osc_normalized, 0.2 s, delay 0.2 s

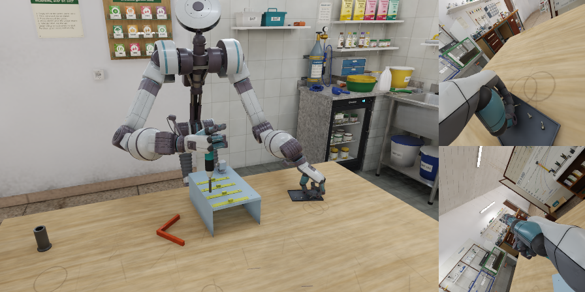R 782 -92 376, -5 100 4, 100 5 3, 0, tips 84 118 98, 32 50 84, 7 50 84. L 745 346 3, 5 2 -100, -73 -69 -5, 0, tips 24 -49 133, 28 -65 135, 9 -55 83. Base. Camera 1754 -470 752, -88 30 -37, 33 94 -1

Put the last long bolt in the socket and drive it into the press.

[0.000, 0.000, 0.000, 0.000, 0.000, 0.000, 1.00, 0.000, 0.000, 0.000, 0.000, 0.000, 0.000, 0.000, 0.000, 0.000, 0.001, -0.002, 0.004, 0.000, 0.000, 0.000, 1.00, 0.000, 0.000, 0.000, 0.000, 0.000, 0.000, 0.000, 0.000, 0.000, 0.000, 0.000, 0.000]
